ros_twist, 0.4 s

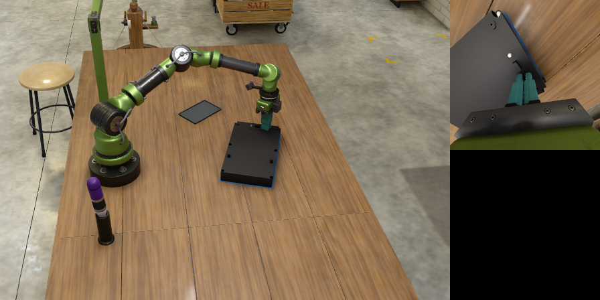R 546 136 815, 0 0 -100, 64 77 0, 6. Camera 143 -1389 1902, 13 78 -61, 99 -14 3

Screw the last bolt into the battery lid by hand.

twist: {linear: {x: -0.007, y: -0.006, z: -0.003}, angular: {x: 0.01, y: 0.00, z: -1.13}}
gripper: {position: 0.000}
